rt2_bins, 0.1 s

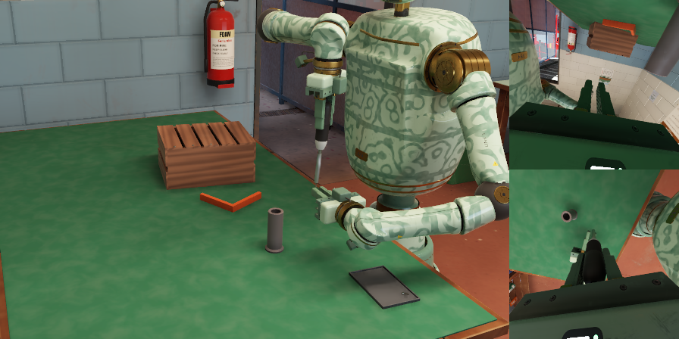R 364 128 330, 0 0 -100, -87 -50 0, 31. L 370 141 152, 0 -100 0, 100 0 0, 11. Base. Camera 1082 1272 741, -39 -84 -37, -91 42 2

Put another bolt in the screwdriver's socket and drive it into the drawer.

0 128 124 132 128 128 128 254 128 135 128 131 118 128 230 128 128 128
